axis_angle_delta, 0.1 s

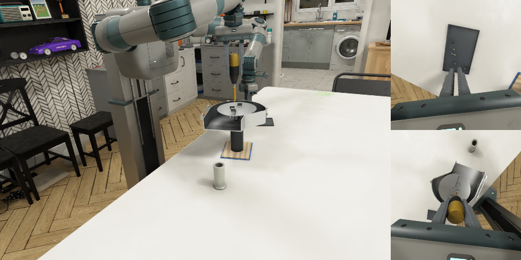R 487 -23 335, 0 0 -100, -89 -46 0, 36. L 419 272 50, -1 -3 -100, 67 -75 2, 10. Base. Camera 925 -927 563, -52 74 -42, 83 55 -8

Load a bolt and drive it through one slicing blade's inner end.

right position: 0.0 0.0 0.1; gripper: 2.6
left position: 0.0 0.0 -1.1; rotation: 0.47 -0.02 0.88 3.0
base: 0.0 0.0 0.0
